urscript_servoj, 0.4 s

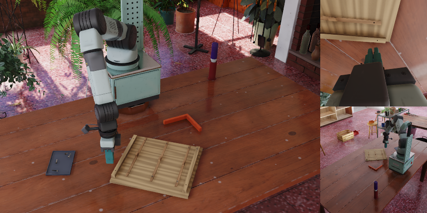R joints 46 57 21 99 -34 31 -64, 429 -284 69, 1 0 -100, 87 -49 0, 6. Camera 1553 -698 1068, -73 42 -54, 48 88 2
servoj([0.8022, 0.9866, 0.3681, 1.7261, -0.5980, 0.5418, -1.1168])
rq_move(239)

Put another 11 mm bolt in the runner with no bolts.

servoj([0.4200, 1.0402, 0.1568, 1.5735, -0.5984, 0.7196, -0.7392])
rq_move(255)
